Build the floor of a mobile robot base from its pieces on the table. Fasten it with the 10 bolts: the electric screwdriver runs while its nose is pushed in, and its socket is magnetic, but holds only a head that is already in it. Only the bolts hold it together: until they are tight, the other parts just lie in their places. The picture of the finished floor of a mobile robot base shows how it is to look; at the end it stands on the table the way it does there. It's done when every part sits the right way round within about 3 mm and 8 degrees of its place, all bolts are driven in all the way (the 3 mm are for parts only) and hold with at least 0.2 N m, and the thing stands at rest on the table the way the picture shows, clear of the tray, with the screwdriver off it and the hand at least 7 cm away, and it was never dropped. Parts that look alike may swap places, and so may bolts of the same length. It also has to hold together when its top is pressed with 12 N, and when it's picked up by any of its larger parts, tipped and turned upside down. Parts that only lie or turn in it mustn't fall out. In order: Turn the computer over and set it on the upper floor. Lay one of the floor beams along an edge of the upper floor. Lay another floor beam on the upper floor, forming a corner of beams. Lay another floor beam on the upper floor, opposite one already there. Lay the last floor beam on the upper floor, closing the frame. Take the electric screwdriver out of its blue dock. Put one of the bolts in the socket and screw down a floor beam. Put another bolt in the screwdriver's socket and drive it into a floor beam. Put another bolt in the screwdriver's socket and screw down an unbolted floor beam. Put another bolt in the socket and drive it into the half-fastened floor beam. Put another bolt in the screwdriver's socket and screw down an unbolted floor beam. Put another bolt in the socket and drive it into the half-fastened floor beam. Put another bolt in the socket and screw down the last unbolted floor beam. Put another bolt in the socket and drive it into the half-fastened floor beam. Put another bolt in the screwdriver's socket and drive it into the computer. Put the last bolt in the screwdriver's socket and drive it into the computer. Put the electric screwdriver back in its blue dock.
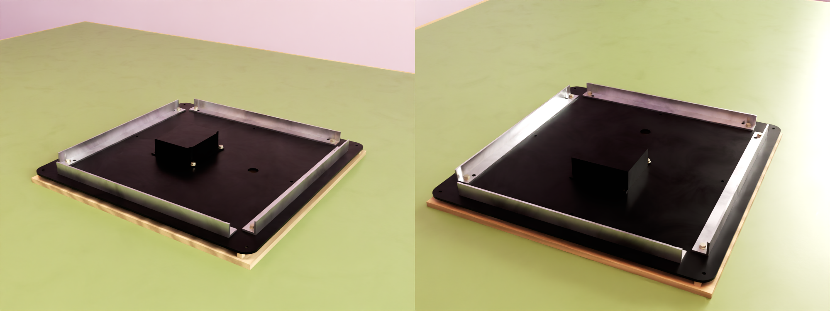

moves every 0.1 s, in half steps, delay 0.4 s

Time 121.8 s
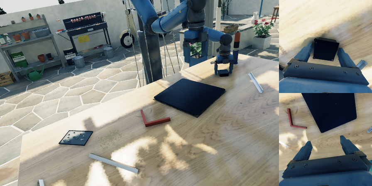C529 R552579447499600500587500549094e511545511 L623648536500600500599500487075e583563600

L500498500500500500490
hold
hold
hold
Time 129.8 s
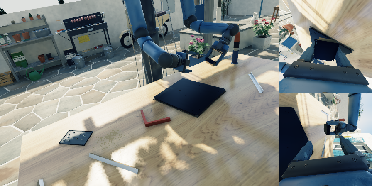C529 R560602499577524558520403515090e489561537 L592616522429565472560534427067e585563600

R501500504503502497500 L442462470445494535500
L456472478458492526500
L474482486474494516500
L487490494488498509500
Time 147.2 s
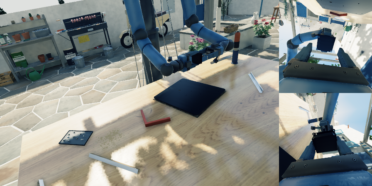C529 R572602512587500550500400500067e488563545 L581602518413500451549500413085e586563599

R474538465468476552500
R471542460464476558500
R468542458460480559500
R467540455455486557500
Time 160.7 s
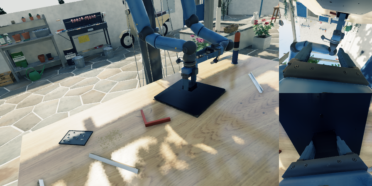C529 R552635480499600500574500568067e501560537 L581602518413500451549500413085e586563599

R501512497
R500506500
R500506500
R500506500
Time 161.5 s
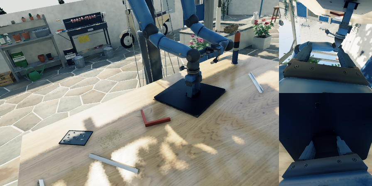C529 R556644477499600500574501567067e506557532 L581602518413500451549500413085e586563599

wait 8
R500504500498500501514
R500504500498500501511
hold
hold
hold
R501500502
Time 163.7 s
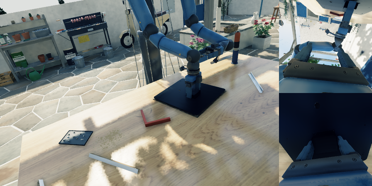C529 R556645477499600499574501567078e506557532 L581602518413500451549500413085e586563599

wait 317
R500496500 L503500501502500499500
R500486500 L510502498507500495500
R500472500 L524502496514502491491
R500452500499500498500 L545500494524506483500
R496438499 L563502492535508474483
R477432502496502495500 L578502491544506469500
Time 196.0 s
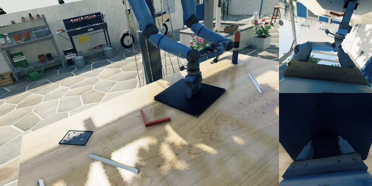C529 R556644477499600499574501567078e506557532 L581602518413501451549501413085e586563599

R457428505495502491500 L590504491550502463478
R441428507491500488500 L597504491552498460500
R432430506489500487500 L600504489551492458491
R427430505488502485500 L602502487548486455500
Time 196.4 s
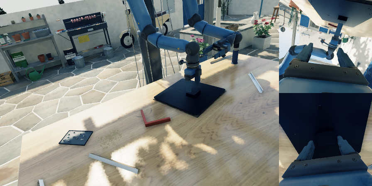C529 R554631477502600498574500567078e500560537 L595603516414530459547515413068e592561595

R426428508486502486500 L603500486547482453491
R427428509485500488500 L603500486544476450500
R431430510486500490500 L604500488539472450491
R436436510485500493500 L604500488535466449500
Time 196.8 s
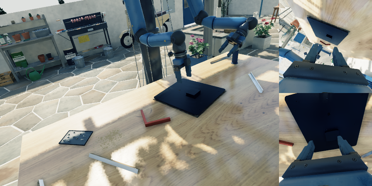C529 R540615478512599490575497567078e488564550 L618603514432568473559530426050e602556586

R444446510487500494500 L602498487530464449500
R460462506490500495500 L590498489525466453500
R477478502 L575496490520470461492
R492490501 L552496492513480472500
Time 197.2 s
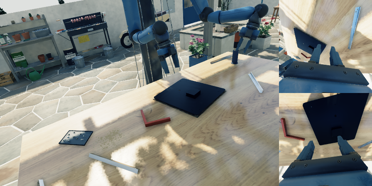C529 R525599480521596479574499567078e480564562 L641603511466593487584523451032e607551577

L530498495508488482500
L515500499
hold
hold
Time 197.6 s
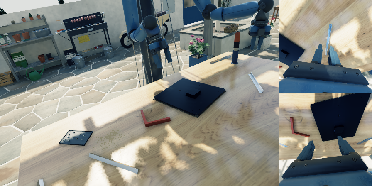C529 R519593481523594474574500567078e478564567 L658602509496600498596503473024e609547571

hold
hold
hold
hold
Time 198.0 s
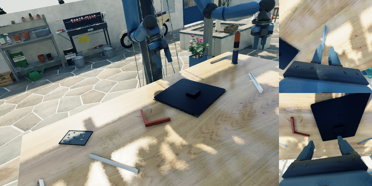C529 R519593481523594475574500567078e478564567 L660602509500600500597500475024e609547570

hold
L498500501
R500506500 L498506501
R500518500e499518503 L500518500e498520501
R500532500e499536503 L500532500e500538500
R500542500e500548500 L500542500e498548501
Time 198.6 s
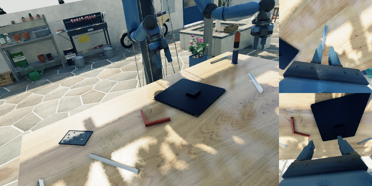C529 R519593481523594475574500567078e478564567 L660602509500600500597500475024e609547571

R499550498e500554500 L501550497e500554500
R500558500e500562500 L500558500e500562500
R500562500e500572500 L500562500e500572500
R499564503e500582500 L500564500e499580498
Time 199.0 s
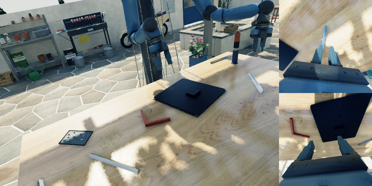C529 R519599481523594475574500567078e478570567 L660608509500600500597500475024e609554571

R499564503497500499500e501592497 L500564500e501588497
R500562500e502598495 L500560500502500499500e501594497
R500556500e504600492 L502556499e502596495
R499546503e503600490 L501546497e504592494
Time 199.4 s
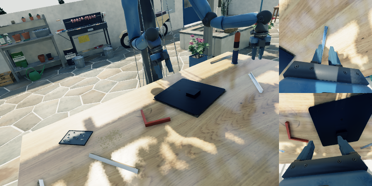C529 R519612481522594475574500567078e478580567 L660621509500600499597500475024e609564571

R499534503e503592490 L501534497e506586494
R499522503e505578490 L502522499e504572494
Re505560490 Le504554494
Re503540490 Le505534496
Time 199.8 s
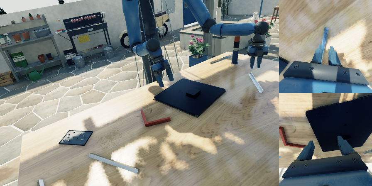C529 R519626481523594475574500567078e478590568 L659634509501600499597499475024e608574571

hold
hold
R500502500
L498502501
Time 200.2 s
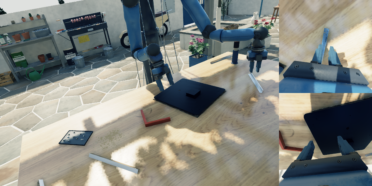C529 R519630481523594474574500567078e478598568 L660639509501600500597499475024e609581571

hold
hold
hold
hold
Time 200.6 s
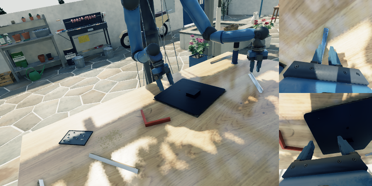C529 R519630481523594474574500567078e478600567 L660638509500600500597500475024e609583571

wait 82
L499502498
L497508492
L495518485
L493528481
L496530482
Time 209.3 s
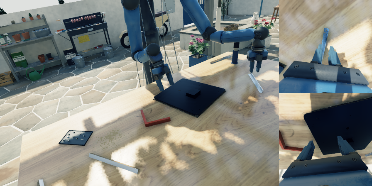C529 R519630481523594474574500567078e478600567 L660639509500600500597500475024e609583570

L498526490
L501520496498500501500
L500518500
L500512500
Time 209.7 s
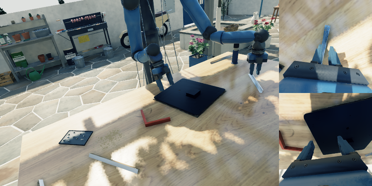C529 R519630481523594474574500567078e478600567 L658643505500600500597500475024e609582568

hold
hold
L500500500500500500476
hold
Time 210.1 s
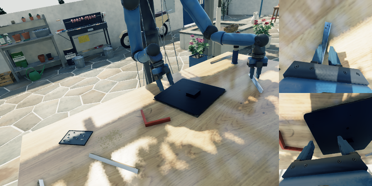C529 R519630481523594474574500567078e478600567 L659648504500600500597500475024e610581567

L500498500
hold
hold
hold
hold
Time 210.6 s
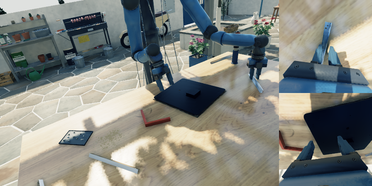C529 R519630481523594474574500567078e478600567 L659648504500600500597500475022e610581567

hold
hold
hold
hold
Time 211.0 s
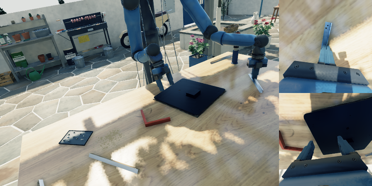C529 R519630481523594474574500567078e478600567 L659648504500600500597500475001e610581567

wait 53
L500492500
L500482500
L500462500
L500444500
L490436497500502500500
L478438491500504500500
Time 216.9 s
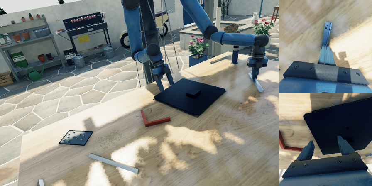C529 R519630481523594474574500567078e478600567 L659646504500600500597500475001e610581567

L456456478500510500500
L431478463500518500500
L418494455503522501500
L417500451503522501500
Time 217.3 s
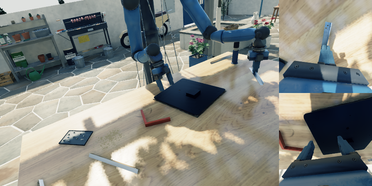C529 R519630481523594474574500567078e478600567 L656633503500600499596500473001e608582567

L419500453500520500500
L419498453498520501500
L418496455498522501500
L416496456500522500500
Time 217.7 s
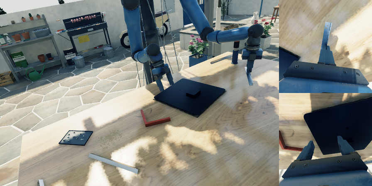C529 R519630481523594474574500567078e478600567 L642631495500600501592500461001e603582565

L414498457500522500500
L414498457498522501500
L413498455498522501500
L415498454500522500500
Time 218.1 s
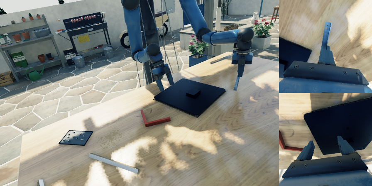C529 R519630481523594474574500567078e478600567 L621630484501600500583500445001e594581558

L428508460501518502500
L445520467499514503500
L467526480498508501500
L487524492500504500500
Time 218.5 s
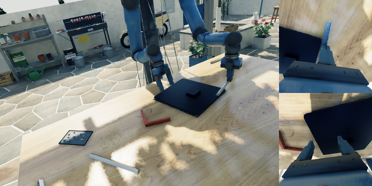C529 R519630481523594474574500567078e478600567 L602630474501600500573500431001e587577552

L497514499
hold
L501502502
hold
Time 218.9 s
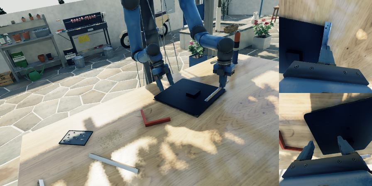C529 R519630481523594474574500567078e478600567 L594635469500600500567500426001e584574548

hold
hold
L500498500
hold
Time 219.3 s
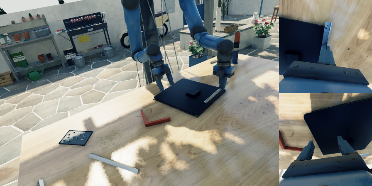C529 R519630481523594474574500567078e478600567 L594636469500600500567500426001e584574548

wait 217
L497500499
L492502496
L482504492
L468508488
L459510485498500501500
L458514483
L465518485
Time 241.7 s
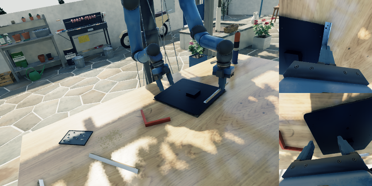C529 R519630481523594474574500567078e478600567 L592637468500600500567500426001e583573547

L481522490
L494522496
L500518500
L500510500
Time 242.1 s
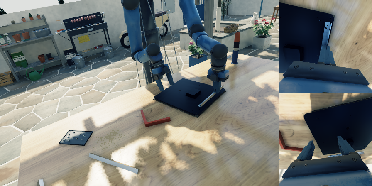C529 R519630481523594474574500567078e478600567 L583640464500600500567500426001e579569543

L500506500
L498508501
hold
hold
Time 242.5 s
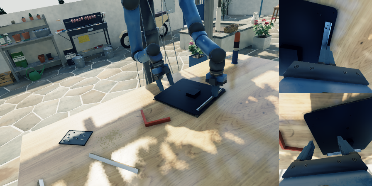C529 R519630481523594474574500567078e478600567 L583644464500600499567500426001e579567542

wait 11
L499508503
L498508505
L496508506
hold
hold
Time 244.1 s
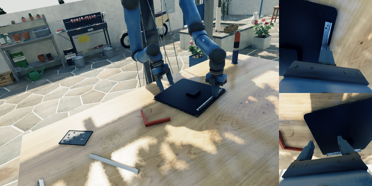C529 R519630481523594474574500567078e478600567 L583644463500600499567500426001e579567541

hold
hold
hold
hold
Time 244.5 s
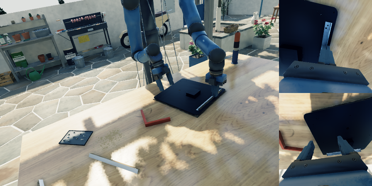C529 R519630481523594474574500567078e478600567 L582644464500600499567499426001e579568542

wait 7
L500504500500500500514
hold
hold
hold
hold
hold
hold
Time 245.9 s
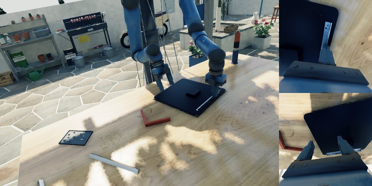C529 R519630481523594474574500567078e478600567 L582644464500600499567500426002e579568542

hold
hold
hold
hold
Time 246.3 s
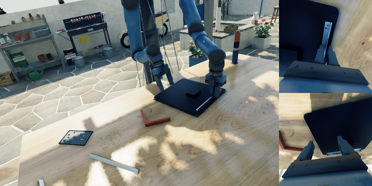C529 R519630481523594474574500567078e478600567 L582645464500600499567500426015e579568542

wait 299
R502500499500500500496 L498496501
R508498493500502500500 L499488503
R518498485499504498483 L501478502
R533498473497508499500 L500462500
R546496462495512498469 L506450504
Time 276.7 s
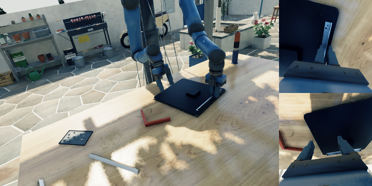C529 R519630481523594474574500567078e478600567 L582645464500600499567500426015e579568542

R556496450494514496500 L522450513
R561496446496514495484 L541462526
R558496454497514497500 L560482538
R547496464495512498496 L573498542
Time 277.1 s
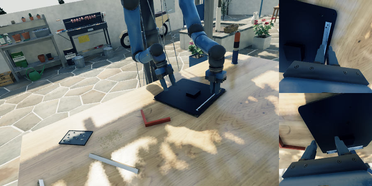C529 R526629475522593471578501562047e481601561 L583637464500600499567499426015e579571545

R530498476497508497500 L569502537
R516498486 L555498529
R506498494 L535498521502500499500
L519500512
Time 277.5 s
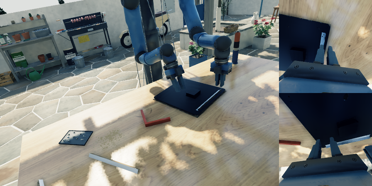C529 R537629465521592466584501555027e485600552 L593632471500600499567499426015e582576549

L510500505
hold
hold
hold
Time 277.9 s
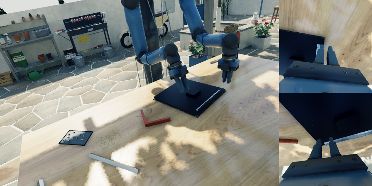C529 R541629462522591465585500552027e488600548 L604632477500600500567500426015e587579555

hold
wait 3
B500498500
B500493500
B500487500
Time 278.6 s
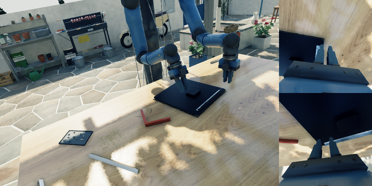C529 R540629462522591465585500552027e488600548 L604632477500600500567500426015e587579555

B500481500
B500476500
B500470500
B500465500
B500461500
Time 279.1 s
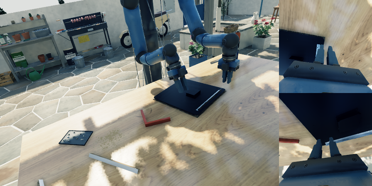C529 R537629461521591464585500552027e483600546 L601632475500600500567500426015e583579552

B500457499
B500452499
B500448500
B500446500
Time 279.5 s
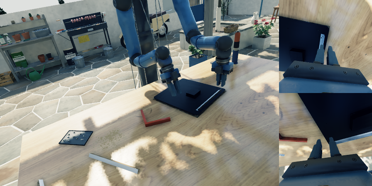C529 R527629455521591465585500552027e474600540 L590632469500600500567500426015e574579547

B500443500
B500440500
B500439499
B500438499
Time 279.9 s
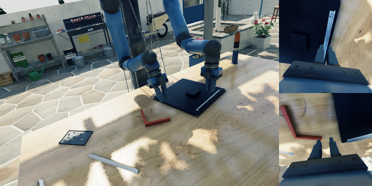C529 R508629444521591465585500552027e456600530 L572632458500600500567500426015e555579536

B500437500
B500436500
B500437500
B500438500
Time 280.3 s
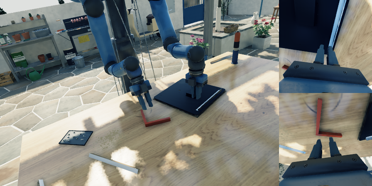C529 R482629430521591465585500552027e427600514 L546632443500600500567500426015e526579520

B500440499
B500442499
B500444500
B500447500
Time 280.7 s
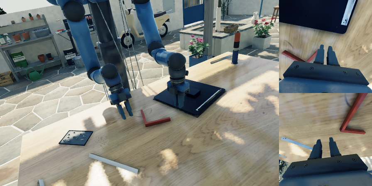C529 R457629416522591465585500552027e402600500 L521632429500600500567500426015e502579506

B500451500
B500455500
B500459500
B500463499
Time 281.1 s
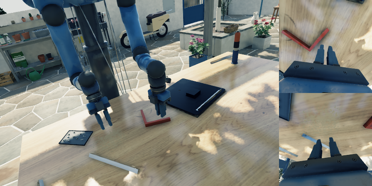C529 R435629403522591465585500552027e380600488 L498632417500600500567500426015e480579493

B500468499
B500474500
B500479500
B500484500
